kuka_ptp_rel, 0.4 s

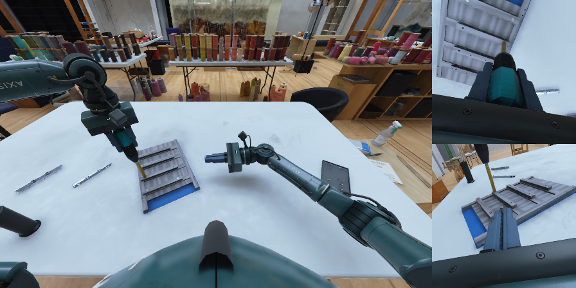R joints 40 27 -53 82 -53 51 -84, 480 30 85, 0 99 -12, 100 0 0, 2. L joints 117 57 -111 106 -75 88 -99, 439 273 193, 0 0 -100, -57 82 0, 33. Torso joints 316. Base. Head 0 42. Camera 113 0 490, 74 0 -67, 0 -100 0

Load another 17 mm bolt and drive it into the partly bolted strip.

R: PTP_REL {A1 -0.02, A2 -0.07, A3 -0.01, A4 -0.10, A5 -0.03, A6 0.01, A7 -0.05}
R: GRIP(0.1)
L: PTP_REL {A1 -0.12, A2 0.13, A3 -0.05, A4 0.20, A5 -0.14, A6 -0.13, A7 0.07}
L: GRIP(0.2)
